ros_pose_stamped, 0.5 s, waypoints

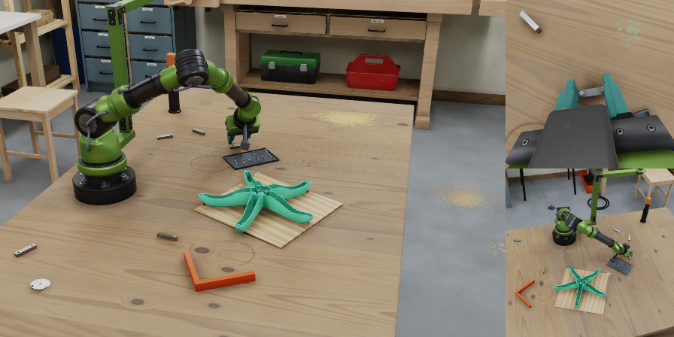R 275 373 32, -34 58 -74, 86 50 0, 39. Camera 788 -1380 809, -23 87 -44, 97 25 -1
pose: {position: {x: 0.2746, y: 0.3728, z: 0.0323}, orientation: {x: -0.464, y: -0.810, z: -0.179, w: 0.311}}
gripper: {position: 0.0391}

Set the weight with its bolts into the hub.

pose: {position: {x: 0.2747, y: 0.3727, z: 0.0325}, orientation: {x: -0.464, y: -0.809, z: -0.180, w: 0.311}}
gripper: {position: 0.0349}
